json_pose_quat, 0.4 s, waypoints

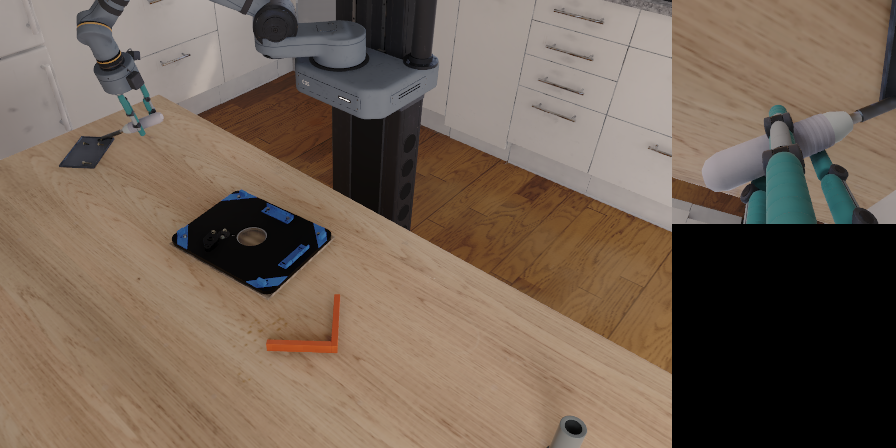R 426 -393 822, -24 -3 -97, 91 -34 -21, 45. Base. Camera 1132 963 1651, -57 -52 -64, -67 74 0
{"arm": {"position": [0.426, -0.393, 0.822], "rotation": [0.057, -0.812, -0.571, 0.106], "gripper": 0.045}, "base": [0.000, 0.000, 0.000]}

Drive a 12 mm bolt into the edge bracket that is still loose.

{"arm": {"position": [0.432, -0.401, 0.823], "rotation": [0.055, -0.812, -0.571, 0.105], "gripper": 0.030}}
